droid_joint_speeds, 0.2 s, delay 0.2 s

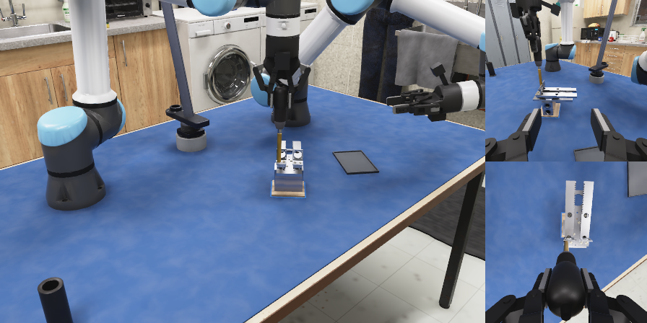R joints 31 5 96 100 88 -104, 428 -28 272, -3 3 -100, 71 71 0, 35. L joints -13 41 69 29 58 5, 568 268 220, -70 -70 -14, -71 70 0, 60. Camera 1119 -760 592, -68 59 -44, 66 75 -1

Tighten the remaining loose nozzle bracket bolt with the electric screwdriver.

[0.01, 0.08, -0.10, -0.02, 0.00, 0.01, 1.00, 0.00, 0.00, 0.00, 0.00, 0.00, 0.00, 0.30]
